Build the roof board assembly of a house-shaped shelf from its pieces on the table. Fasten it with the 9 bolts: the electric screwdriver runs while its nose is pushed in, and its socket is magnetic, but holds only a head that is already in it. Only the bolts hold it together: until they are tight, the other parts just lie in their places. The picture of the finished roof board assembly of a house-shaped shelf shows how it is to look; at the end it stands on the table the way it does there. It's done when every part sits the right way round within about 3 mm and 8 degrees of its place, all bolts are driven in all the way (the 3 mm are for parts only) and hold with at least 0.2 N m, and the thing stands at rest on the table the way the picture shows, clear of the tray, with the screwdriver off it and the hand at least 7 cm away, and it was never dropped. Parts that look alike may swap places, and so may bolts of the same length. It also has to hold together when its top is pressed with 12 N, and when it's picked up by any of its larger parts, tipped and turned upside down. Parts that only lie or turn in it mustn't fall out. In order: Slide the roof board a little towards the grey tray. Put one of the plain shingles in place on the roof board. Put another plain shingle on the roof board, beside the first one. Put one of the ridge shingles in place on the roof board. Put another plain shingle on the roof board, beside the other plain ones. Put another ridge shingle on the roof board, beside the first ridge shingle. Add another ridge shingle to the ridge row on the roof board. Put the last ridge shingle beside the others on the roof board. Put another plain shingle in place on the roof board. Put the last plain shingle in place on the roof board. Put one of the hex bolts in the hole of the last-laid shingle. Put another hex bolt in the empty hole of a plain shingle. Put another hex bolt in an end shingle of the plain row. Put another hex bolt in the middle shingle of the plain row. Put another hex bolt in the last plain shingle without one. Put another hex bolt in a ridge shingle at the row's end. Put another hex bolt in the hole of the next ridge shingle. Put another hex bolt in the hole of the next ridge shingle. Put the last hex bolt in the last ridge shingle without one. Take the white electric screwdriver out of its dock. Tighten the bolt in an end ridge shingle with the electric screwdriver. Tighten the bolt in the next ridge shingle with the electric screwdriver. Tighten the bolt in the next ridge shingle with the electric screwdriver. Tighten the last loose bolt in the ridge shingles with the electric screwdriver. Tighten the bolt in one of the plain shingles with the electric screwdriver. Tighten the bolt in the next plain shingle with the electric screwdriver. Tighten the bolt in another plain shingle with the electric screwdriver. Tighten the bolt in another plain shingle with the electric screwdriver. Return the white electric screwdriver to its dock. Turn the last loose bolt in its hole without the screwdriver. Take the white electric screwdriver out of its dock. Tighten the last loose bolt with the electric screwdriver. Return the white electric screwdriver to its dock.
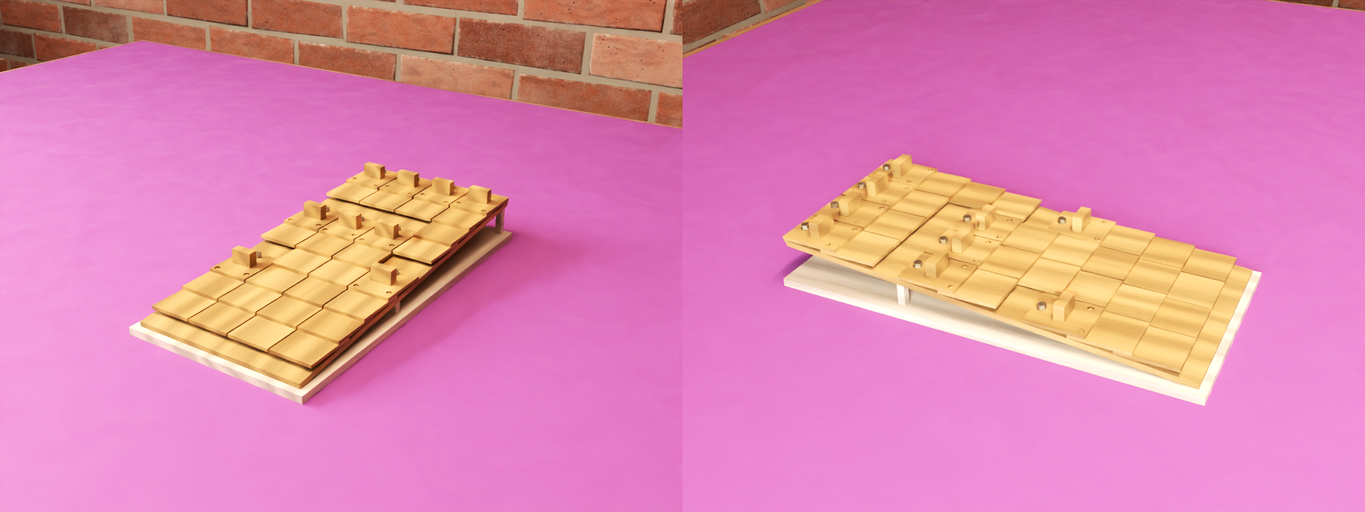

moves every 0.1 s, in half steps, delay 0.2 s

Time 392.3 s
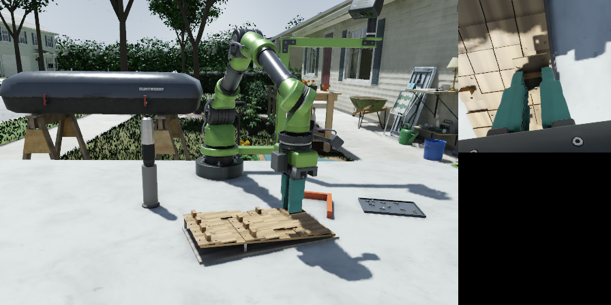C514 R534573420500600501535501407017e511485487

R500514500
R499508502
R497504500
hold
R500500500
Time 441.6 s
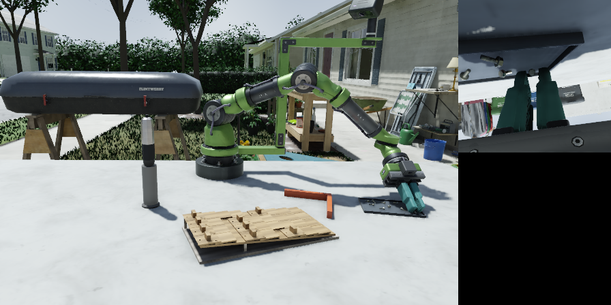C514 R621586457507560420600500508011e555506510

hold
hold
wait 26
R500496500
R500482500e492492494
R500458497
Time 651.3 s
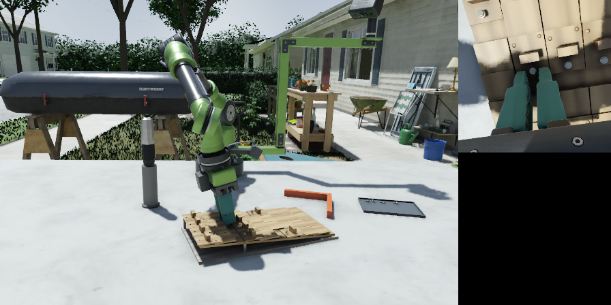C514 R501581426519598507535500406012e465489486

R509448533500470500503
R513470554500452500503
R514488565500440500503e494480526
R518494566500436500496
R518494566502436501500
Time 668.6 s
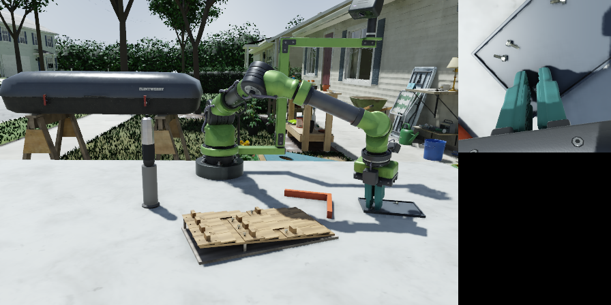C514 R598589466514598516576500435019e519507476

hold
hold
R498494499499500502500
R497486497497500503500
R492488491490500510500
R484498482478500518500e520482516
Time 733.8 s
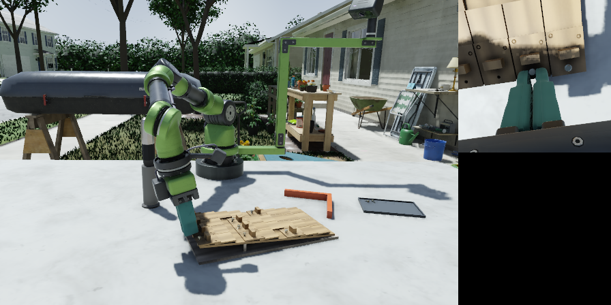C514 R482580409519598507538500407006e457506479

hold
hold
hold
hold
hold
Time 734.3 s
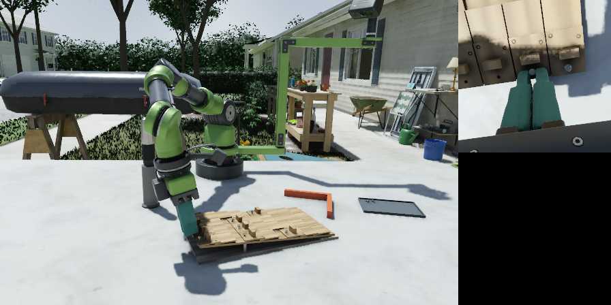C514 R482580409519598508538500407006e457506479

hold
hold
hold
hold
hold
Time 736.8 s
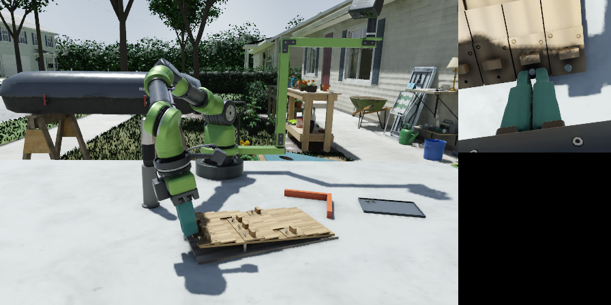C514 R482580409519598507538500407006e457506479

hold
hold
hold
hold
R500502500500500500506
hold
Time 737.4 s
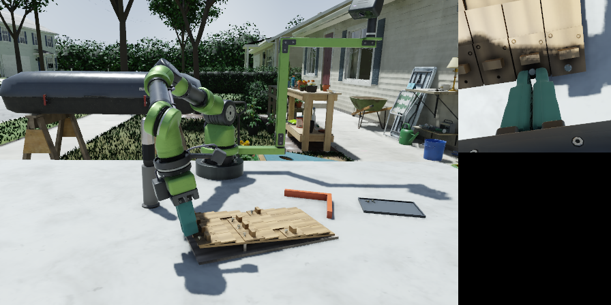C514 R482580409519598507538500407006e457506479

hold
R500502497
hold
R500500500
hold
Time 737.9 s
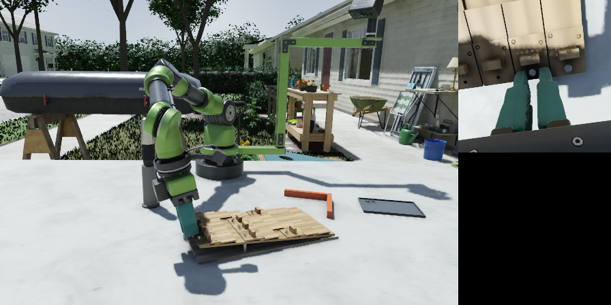C514 R482580409519598508538500407012e457506479

hold
hold
hold
hold
hold
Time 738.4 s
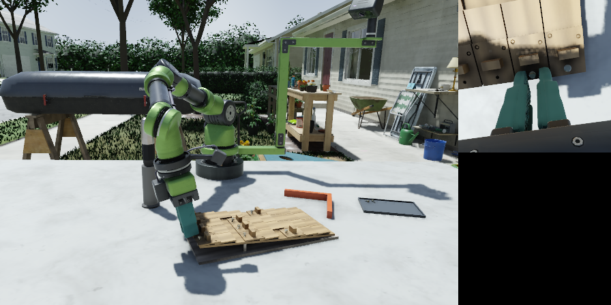C514 R482580409519598508538500407012e457506479

hold
hold
hold
hold
hold
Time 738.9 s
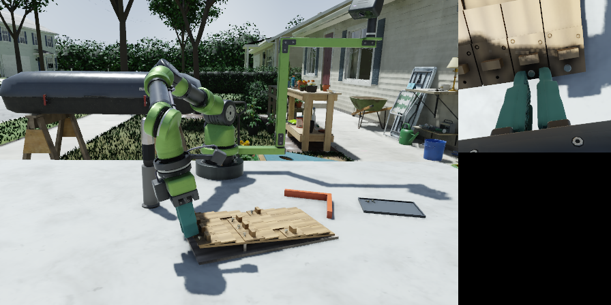C514 R482580409519598507538500407012e457506479

hold
hold
hold
hold
hold
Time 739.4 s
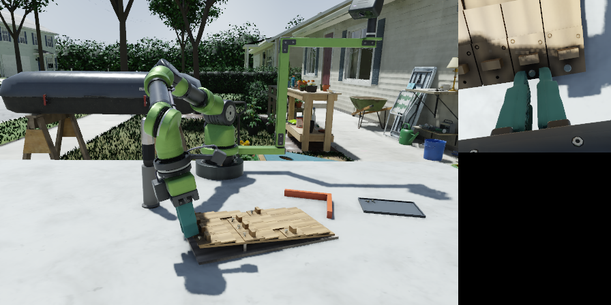C514 R482580409519598507538500407012e457506479

hold
hold
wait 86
R500498500e494506501
R503482503
R509462508500502500488
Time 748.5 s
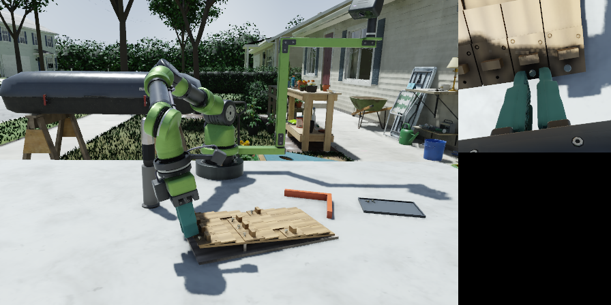C514 R482580409519598507538500407012e457506479

R535456521499510502500
R564462539500518503500
R580474550499522504500
R584486553499524504500e510456526
R587492555500524503500
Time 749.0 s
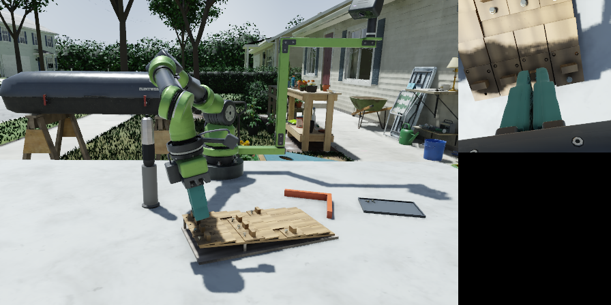C514 R490572414518598506531500405000e458499483

R591490556500524503500
R591490556499526504500
R589492555499526504500e537468512
R588496556500526503500
R588500556502524504500
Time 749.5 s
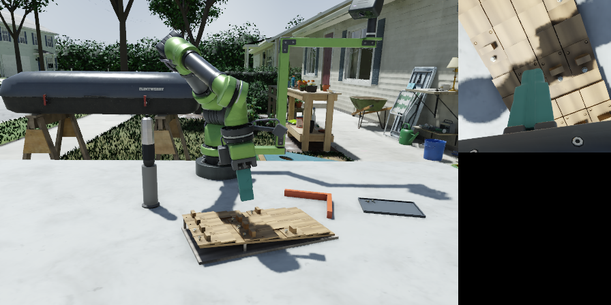C514 R513569429515599501509499400000e464486489

R587502558502526504500
R587500561502526504500e552480503
R587502561502526504500
R587504561502526504500
R585506557502528504500
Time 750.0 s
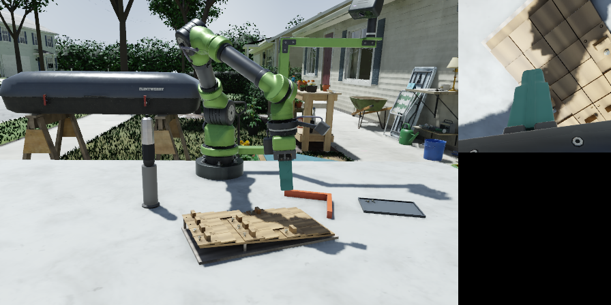C514 R537569444511599498485500401000e477480491

R584506553500528503500e562500497
R583506550502528504500
R583508550502526504500
R577510548502524504500e586492524
R570512544502522504500e604478553
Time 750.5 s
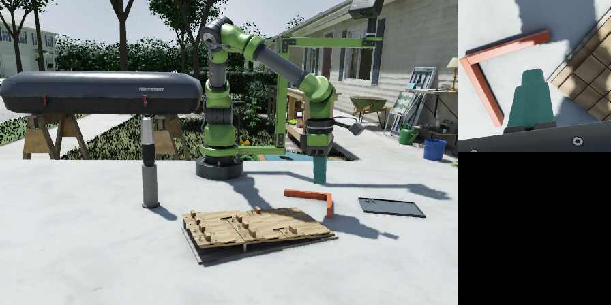C514 R561570460506600498461500408000e494478491

R568510540500522503500e606480569
R566510543502520501500e600490574
R563510546502520501500e594498574
R561518542502518501500e587510568
R553532536502516501500e578522556
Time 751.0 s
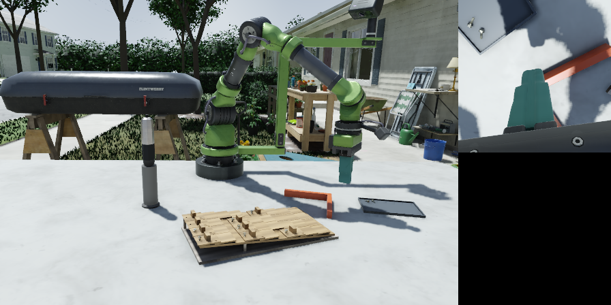C514 R580573472501600499442500419000e520475504

R537540525502512501500e561526536
R518540512
R507528504500502500500
R502512501
hold
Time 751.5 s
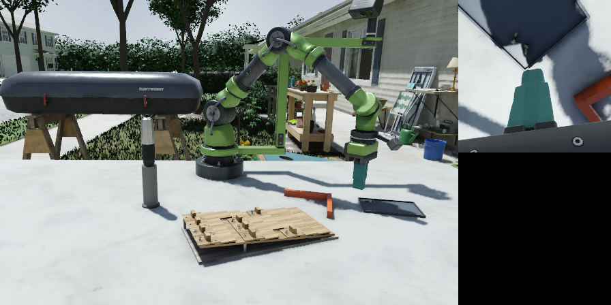C514 R592581480500600500432500426000e538480516

hold
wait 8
R500502500
R499510502e509504508
R499518504
R499524504
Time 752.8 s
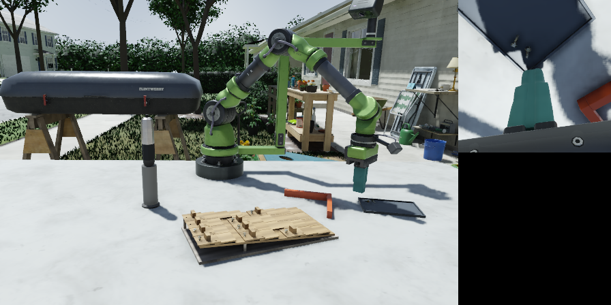C514 R592583480500600500432500427000e539481515

R500524500
R504516498
R509506495
R513500490
R514500489
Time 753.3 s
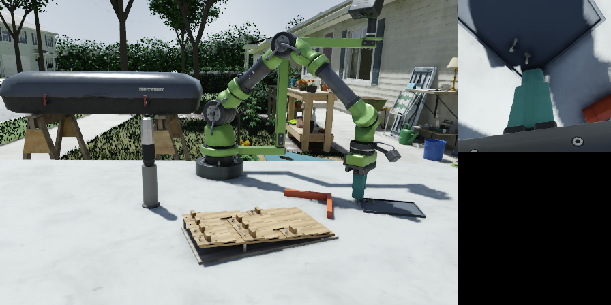C514 R592588480500600500432500427000e542483516

R512500489
R510500490
R512502489
R513502487
R513502487
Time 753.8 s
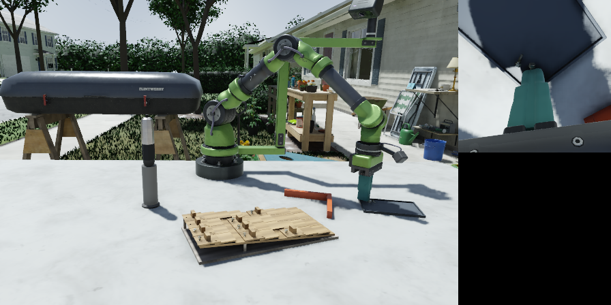C514 R595588478500600500432500427000e543486514

R513502490
R512502489
R509500489
R505500494
hold
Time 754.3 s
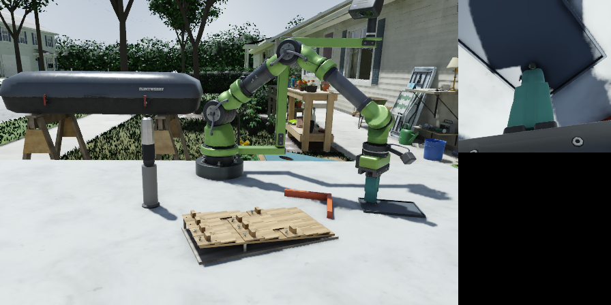C514 R599588475500600500432500427000e545489513

hold
hold
hold
hold
hold
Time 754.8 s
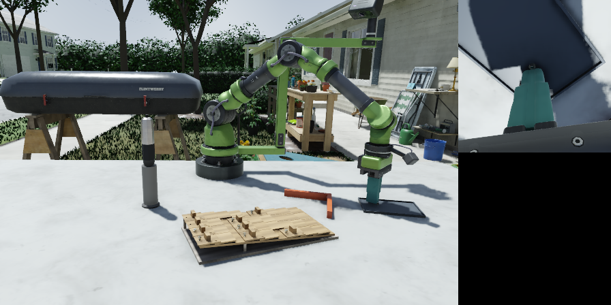C514 R599588474500600500432500427000e546489512

hold
hold
hold
hold
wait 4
R501488498
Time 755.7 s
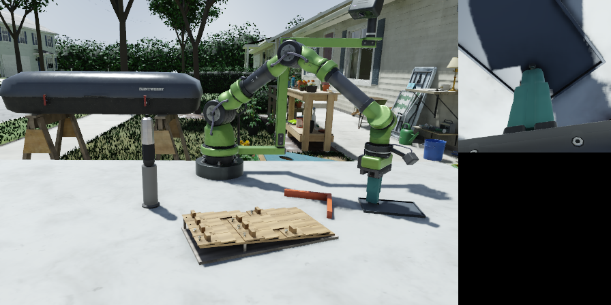C514 R600588474500600500432500427000e546489512

R501470498500500500540
R506450499500492500540e483482499
R509438502500482500540e475478493
R512448504500466500540
R515468507499450502540
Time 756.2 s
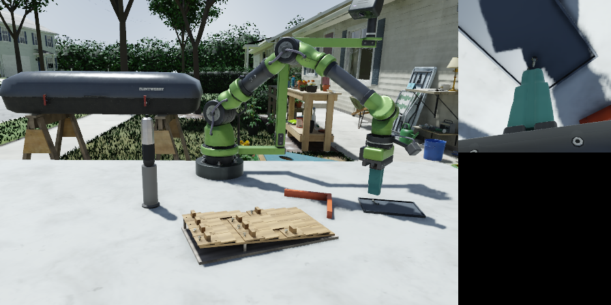C514 R600580474500600500435500424000e544487512

R519482508500442500540
R519486508500440500540
R518486510500440500540
R520486511500440500540
R518486510500440500529
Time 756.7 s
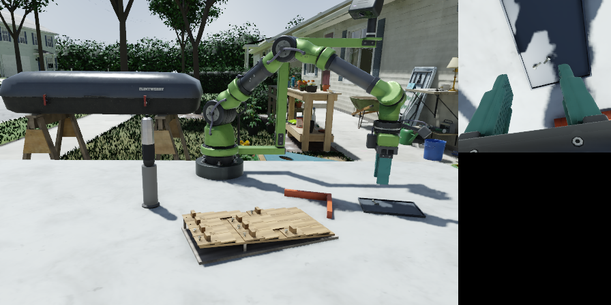C514 R605573476500600500478500402058e542486511

R520486511500438500500
R520486511500438500500
R518484510500440500500
R518484510500440500500e500508490
R518484510500440500500
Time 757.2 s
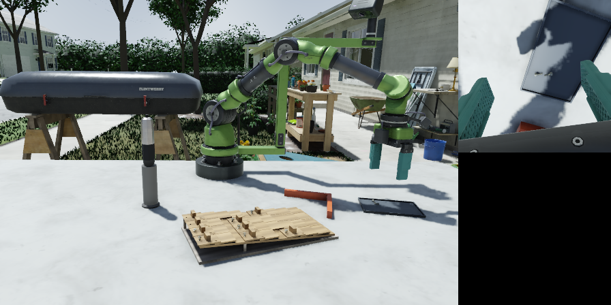C514 R610569479500600500535500406094e543487510

R518484510500440500500
R518484510500440500500
R518484510500444500500
R516486508500450500500
R514492509500464500500
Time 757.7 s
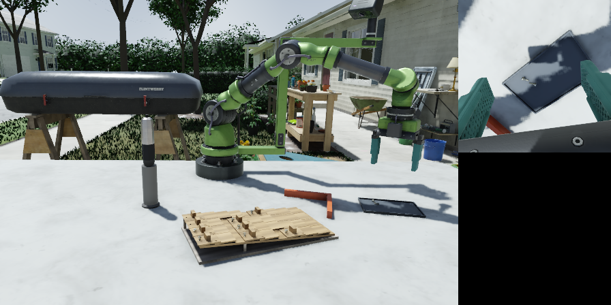C514 R615564481500600500580500440094e544489509

R509496505500476500500
R505498504500488500500
R502500501500496500500
hold
hold
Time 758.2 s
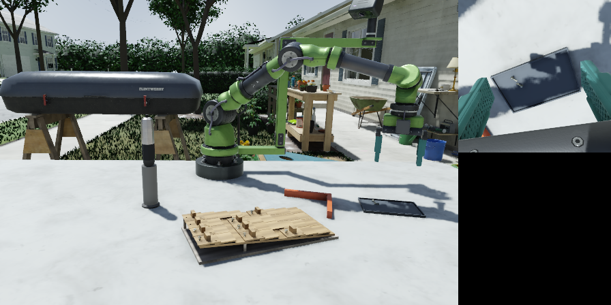C514 R617562483500600500592500462094e545491509

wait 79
R497502497496496502460
R492506494488490506460
R485510490475482508460e497486513
R475516487463474511500e489478514
R471518484454468512460e483474512
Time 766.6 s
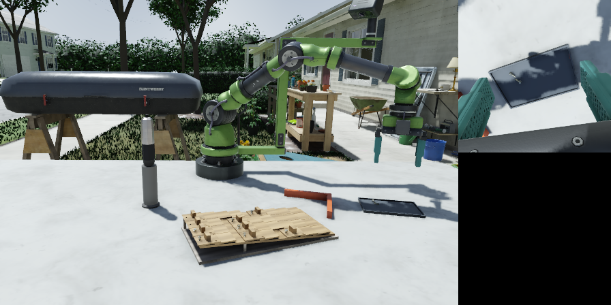C514 R616563482498600493594500467086e545491510

R473518486451466509460e483474512
R474516484451466506460e481474510
R473516483451466504460e481478508
R471518484449466500461e484480507
R473520489448466497500e489488504
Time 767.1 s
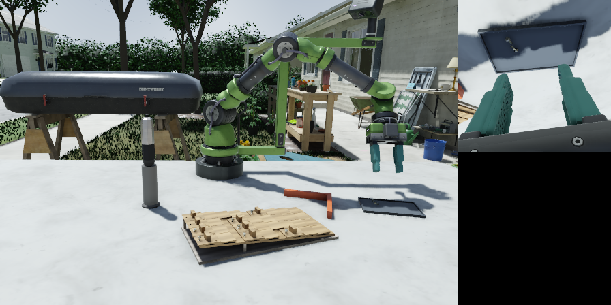C514 R609568478499587451600500497043e541484513

R476528491455470495500e500502497
R484544492468478495500
R489550491480488496500e521530484
R494544495491494498500
R497532497
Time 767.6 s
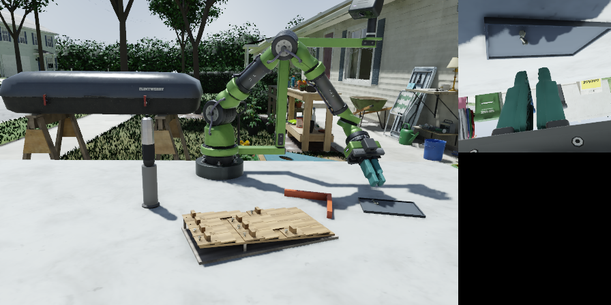C514 R603577475518562424597500523011e540483513

R500516500
hold
hold
hold
hold
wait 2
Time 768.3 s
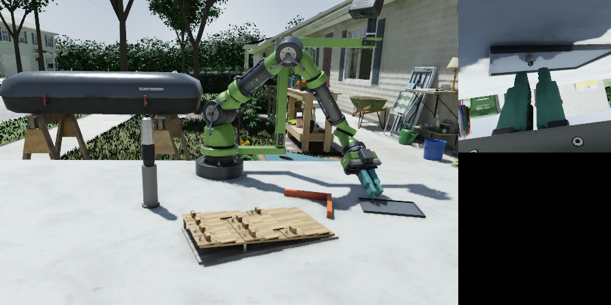C514 R602583475519561423597500524011e543487511

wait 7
R498504499500504500500
R497510497500508500500
R497516500500508500500
R499516502
R502514501500502500500
R500512500
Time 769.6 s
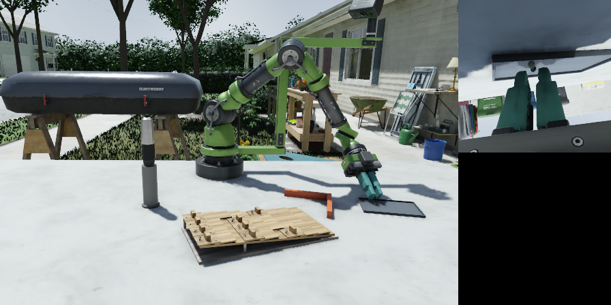C514 R602585474516561422598500520011e545489511

R500508500
hold
hold
R499504502500500500496
hold
hold
